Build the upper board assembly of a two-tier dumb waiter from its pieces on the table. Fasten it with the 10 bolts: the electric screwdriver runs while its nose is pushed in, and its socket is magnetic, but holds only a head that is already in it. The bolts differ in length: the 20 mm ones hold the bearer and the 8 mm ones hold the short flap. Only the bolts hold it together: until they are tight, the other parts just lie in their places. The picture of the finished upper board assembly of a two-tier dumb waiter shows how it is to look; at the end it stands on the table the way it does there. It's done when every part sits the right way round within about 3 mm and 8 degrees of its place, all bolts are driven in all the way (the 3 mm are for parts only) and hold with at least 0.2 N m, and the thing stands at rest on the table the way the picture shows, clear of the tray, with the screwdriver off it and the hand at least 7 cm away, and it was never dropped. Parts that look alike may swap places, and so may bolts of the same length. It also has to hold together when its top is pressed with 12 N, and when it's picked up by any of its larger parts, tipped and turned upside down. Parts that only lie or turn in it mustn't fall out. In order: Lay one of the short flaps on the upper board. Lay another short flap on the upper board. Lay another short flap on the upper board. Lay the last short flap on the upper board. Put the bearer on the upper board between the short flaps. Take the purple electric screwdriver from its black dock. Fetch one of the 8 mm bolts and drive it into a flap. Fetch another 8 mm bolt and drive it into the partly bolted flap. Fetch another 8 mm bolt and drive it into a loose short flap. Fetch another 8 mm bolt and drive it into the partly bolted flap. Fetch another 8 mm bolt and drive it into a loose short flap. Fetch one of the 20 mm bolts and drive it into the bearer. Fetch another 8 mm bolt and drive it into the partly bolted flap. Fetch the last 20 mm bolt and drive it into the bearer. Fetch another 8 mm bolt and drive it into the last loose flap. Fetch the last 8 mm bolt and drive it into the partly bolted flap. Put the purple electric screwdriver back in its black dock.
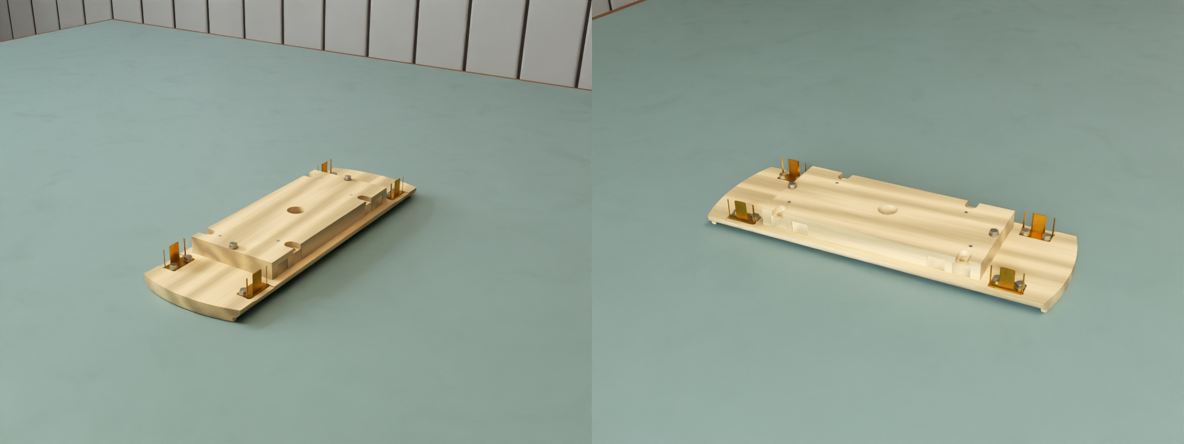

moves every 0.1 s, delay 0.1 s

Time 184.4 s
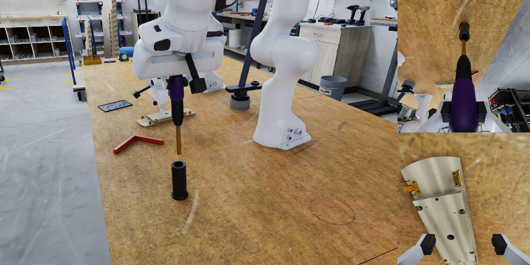C526 R444615554500600500469500595078e473478624 L481549412481591538411500455035e559464485

R457491526500529500460
R458491526500529500460
R457492525501529500460
R458493524501530500500e496499505
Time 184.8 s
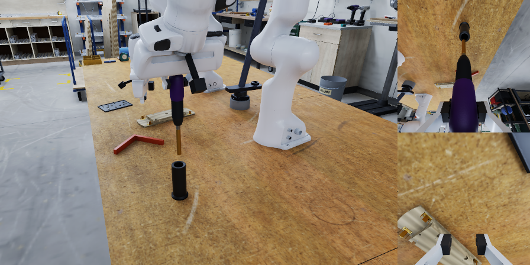C526 R426611566500600500513500599020e471476630 L481549412481591538411500455035e559464485

R459493524500530500500
R459492525500530500500
R456491525501530500500
R457491523501529501500
